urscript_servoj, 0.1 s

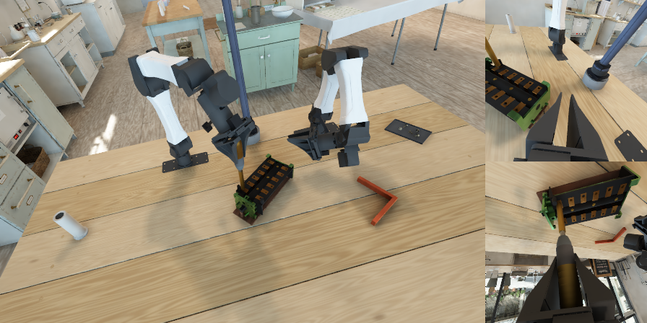R joints 36 -5 92 58 89 -1, 339 -99 221, 47 35 -81, -60 80 0, 30. L joints 9 16 125 82 29 41, 215 111 135, -45 -82 -36, -87 50 -4, 16. Camera 820 -148 682, -70 9 -70, 23 97 -11
servoj([0.6202, -0.0950, 1.5983, 1.0095, 1.5574, -0.0153]) # right
rq_move(154) # right
servoj([0.1519, 0.2726, 2.1751, 1.4313, 0.5021, 0.7214]) # left
rq_move(200) # left

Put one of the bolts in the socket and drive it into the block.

rq_move(170) # right
